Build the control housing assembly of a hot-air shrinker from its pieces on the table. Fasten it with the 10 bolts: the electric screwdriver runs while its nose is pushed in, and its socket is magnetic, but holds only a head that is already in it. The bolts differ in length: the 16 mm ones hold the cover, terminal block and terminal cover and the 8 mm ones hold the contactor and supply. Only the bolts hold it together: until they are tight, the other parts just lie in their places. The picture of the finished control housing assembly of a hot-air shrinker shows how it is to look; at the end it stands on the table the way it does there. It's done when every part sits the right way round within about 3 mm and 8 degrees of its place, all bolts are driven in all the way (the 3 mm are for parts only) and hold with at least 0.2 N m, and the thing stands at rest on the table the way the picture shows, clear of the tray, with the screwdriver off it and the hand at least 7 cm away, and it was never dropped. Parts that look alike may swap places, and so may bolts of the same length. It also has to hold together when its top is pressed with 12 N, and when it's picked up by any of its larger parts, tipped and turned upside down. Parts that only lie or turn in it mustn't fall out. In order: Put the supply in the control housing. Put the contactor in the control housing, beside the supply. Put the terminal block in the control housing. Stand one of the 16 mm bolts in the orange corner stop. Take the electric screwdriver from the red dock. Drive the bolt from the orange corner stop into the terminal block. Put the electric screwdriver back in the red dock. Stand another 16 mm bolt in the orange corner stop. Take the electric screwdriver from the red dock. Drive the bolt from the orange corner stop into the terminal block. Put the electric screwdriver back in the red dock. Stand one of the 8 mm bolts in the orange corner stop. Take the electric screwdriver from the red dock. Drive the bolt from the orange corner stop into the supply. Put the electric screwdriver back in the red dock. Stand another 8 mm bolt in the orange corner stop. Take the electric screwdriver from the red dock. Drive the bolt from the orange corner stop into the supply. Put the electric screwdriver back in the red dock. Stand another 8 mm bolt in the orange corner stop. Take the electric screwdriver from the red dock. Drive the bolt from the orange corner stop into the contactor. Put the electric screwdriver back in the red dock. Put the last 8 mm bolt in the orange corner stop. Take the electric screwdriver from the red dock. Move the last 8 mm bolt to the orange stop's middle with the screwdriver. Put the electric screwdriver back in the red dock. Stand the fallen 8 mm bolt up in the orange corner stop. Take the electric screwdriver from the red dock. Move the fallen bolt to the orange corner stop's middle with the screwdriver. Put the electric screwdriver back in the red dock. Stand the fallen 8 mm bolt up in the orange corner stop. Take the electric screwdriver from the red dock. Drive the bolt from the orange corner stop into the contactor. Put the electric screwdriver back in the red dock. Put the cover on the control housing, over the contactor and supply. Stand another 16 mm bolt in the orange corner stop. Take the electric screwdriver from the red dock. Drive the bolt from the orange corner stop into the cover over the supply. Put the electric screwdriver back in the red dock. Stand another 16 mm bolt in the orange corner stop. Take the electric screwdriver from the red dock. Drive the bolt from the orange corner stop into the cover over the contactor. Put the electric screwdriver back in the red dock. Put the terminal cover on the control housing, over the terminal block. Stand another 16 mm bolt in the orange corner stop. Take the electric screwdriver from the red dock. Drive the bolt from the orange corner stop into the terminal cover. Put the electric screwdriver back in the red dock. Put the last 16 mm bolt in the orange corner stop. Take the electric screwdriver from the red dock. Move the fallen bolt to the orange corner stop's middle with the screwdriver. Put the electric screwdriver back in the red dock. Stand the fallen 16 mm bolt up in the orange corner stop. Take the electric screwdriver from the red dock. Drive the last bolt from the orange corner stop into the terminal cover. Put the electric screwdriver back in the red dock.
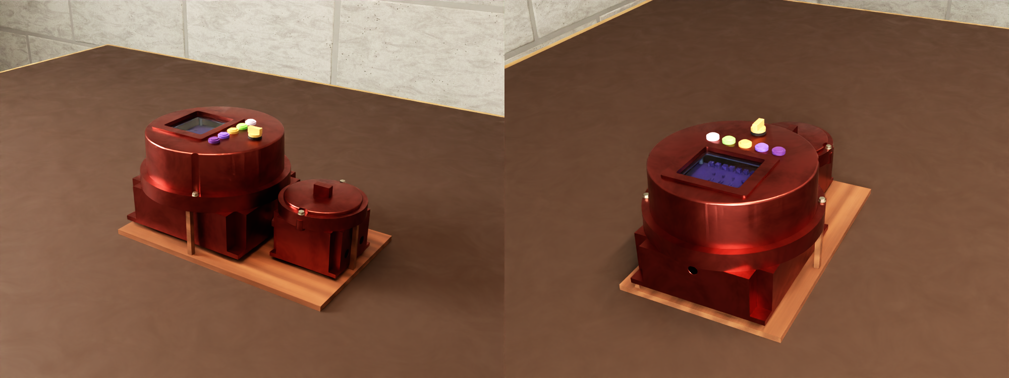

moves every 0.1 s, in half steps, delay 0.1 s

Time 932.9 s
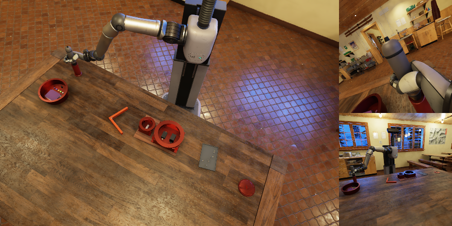C558 R368755488427523435434501575000t514541599i517548603m504551603r490552602e455685497

Rt502513493i500487495m500495499r500498500
Rt502511495i500486495r500496500
Rt502511495m500496500r500496500
Rt503513494i499485494m500496500r500496500
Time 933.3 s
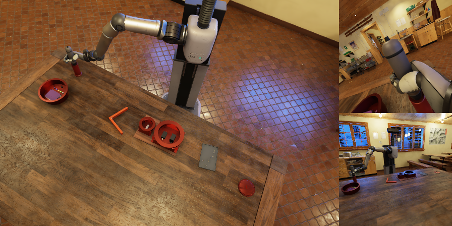C558 R368755488427523435434501575000t513543598i519546603m504547602r490550602e455685497

Rt503515493m500496499r500496500
Rt503515492
Rt503515492i494491496m500496499
Rt504515492
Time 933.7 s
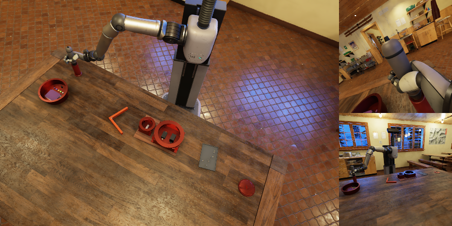C558 R368755488427523435434501575000t514544598i522541602m503544602r490546602e455685497

hold
Rt506514493i499488494
R503490501t506510496i500490496m501499499
R503478501t506507497i501492496m501500499
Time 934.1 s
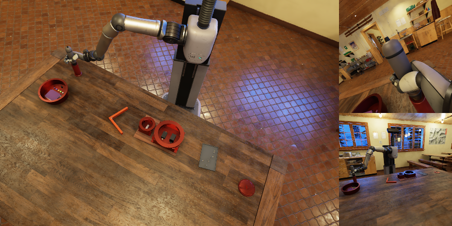C558 R368755488427523435434501575000t511544598i516544603m503544603r490545602e455685497

R501456502t506505498i501493497
R503436501t506503499i500493497m500501500e513452468
R503418501t505502501i499494498r500498499
R501412497t505501501
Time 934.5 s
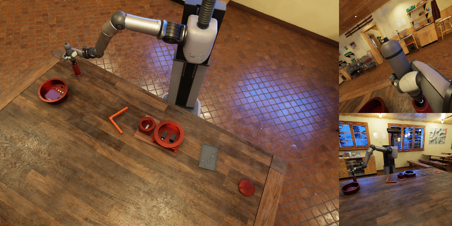C558 R367748488427522435434501575000t512544598i518544603m503545603r490545602e456680495

R498410497t505501501m500501501
R501414497i499494498r500501500
R503426498t506501500
R503442498
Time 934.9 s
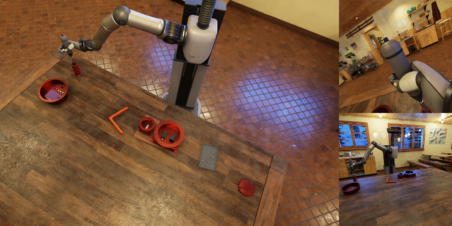C558 R367733488427522435434501575000t512543599i518545604m503545603r490545601e460669489

R503464498t506500500
hold
R503492501t506501501
hold
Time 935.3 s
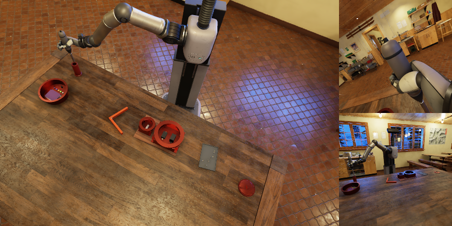C558 R367727488427523435434501575000t513542599i518545604m503545603r490545601e463664488

Rm500501500
R504496500t507501500
hold
hold
hold
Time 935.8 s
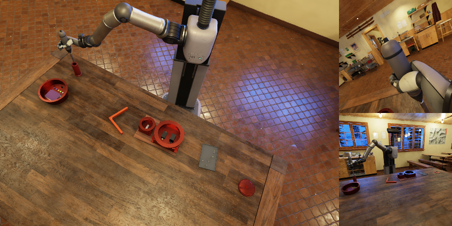C558 R367727488427522435434501575000t513541600i518545604m503546604r490545601e463664488

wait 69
R504496500e499502494
R512492493502496499500
R521486485503490501500e507492481
R538478470504480502500e514486473
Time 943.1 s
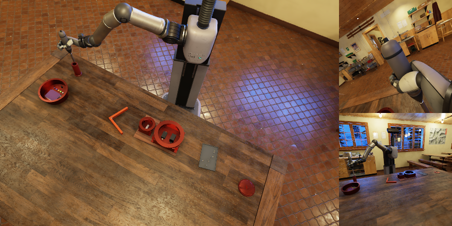C558 R368727487428523434433501574000t513541600i518545604m503546604r490545601e463663487

R552476458504472502500
R565474446506464501500
R574474440507460503500
R576478436507456503500
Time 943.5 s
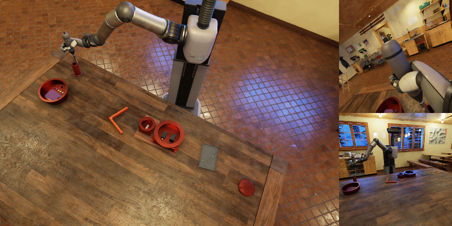C558 R377723479440523423421498561000t513541600i518545604m503546604r490545601e466659483

R578484435507456503500
R579492434507454503500
R581494433505454504500
R581498433505454504500e509492485
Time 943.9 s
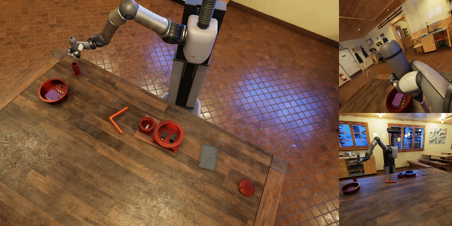C558 R391721467462526411408494538000t513541600i518545604m503546604r490545601e470654481

R582500435506456506500
R582504435508456505500
R581504433508454505500
R577506431507454503500
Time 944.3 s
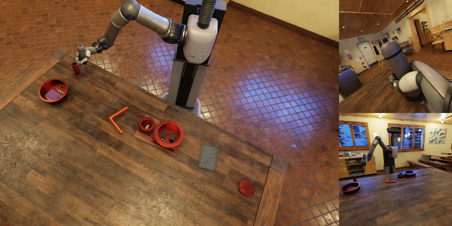C558 R406722454486528405401490512000t513541600i518545604m503546604r490545601e472653478

R575510432507454503500
R576514429505456504500
R578514428506456506500
R580512427506456506500
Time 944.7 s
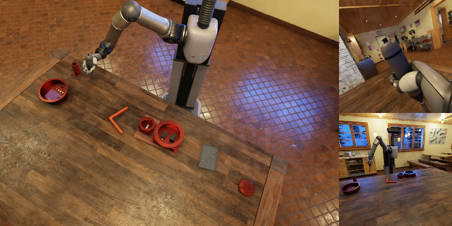C558 R420724442512531406402488484000t513541600i518545604m503546604r490545601e473653475

R579512430508454505500
R580512432508454505500
R578514433508456505500
R578520433508456505500e505512478
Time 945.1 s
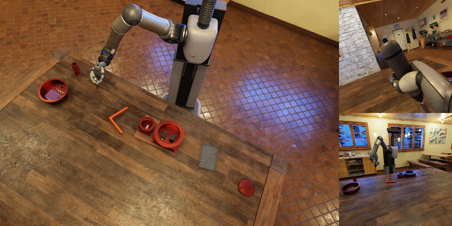C558 R434727429536535414411487457000t513541600i518545604m503546604r490545601e475654471

R578524433508456505500
R577530431506456506500
R578534428505456504500
R577540426505456504500
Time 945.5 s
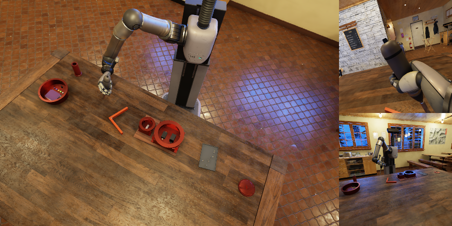C558 R448733416557539428426486434000t513541600i518545604m503546604r490545601e476656466

R572544430506458506500
R561546443506466506500
R547546459505476504500
R528544478504486502500
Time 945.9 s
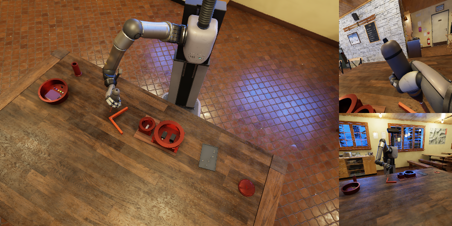C558 R460741405572542445444487418000t513541600i518545604m503546604r490545601e476663458

R515538493
R506524501
hold
hold
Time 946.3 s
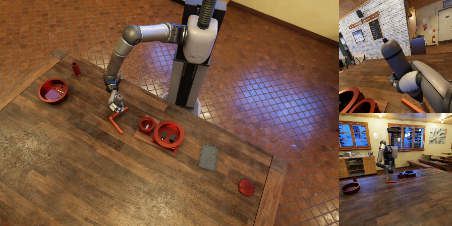C558 R463748403574543448448488415000t513541600i518545604m503546604r490545601e475669455

hold
R501496502499500503500
hold
hold
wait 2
